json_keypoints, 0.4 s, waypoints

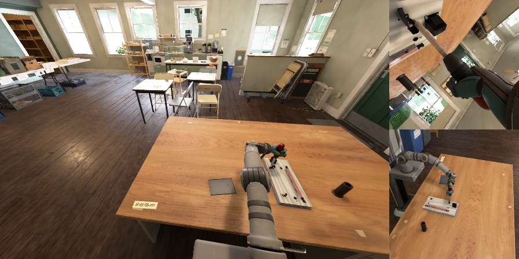R 602 -297 175, -50 -87 -4, 87 -49 -7, 0, tips 30 55 86, 17 30 60, 5 29 59. Base. Camera 27 170 732, 80 11 -60, 13 -99 0
{"arm": {"points": [661.4, -193.4, 180.1, 593.1, -292.4, 175.4, 610.5, -302.3, 174.1], "thumb": [30.2, 54.9, 85.6], "index": [16.5, 29.7, 59.7], "middle": [4.6, 28.7, 59.4]}, "base": [0.0, 0.0, 0.000]}

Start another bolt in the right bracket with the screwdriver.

{"arm": {"points": [661.6, -193.2, 177.9, 593.4, -292.3, 172.7, 610.8, -302.2, 171.3], "thumb": [27.8, 62.0, 81.2], "index": [17.7, 36.7, 43.8], "middle": [4.6, 38.7, 46.4]}, "base": [0.0, 0.2, 0.000]}
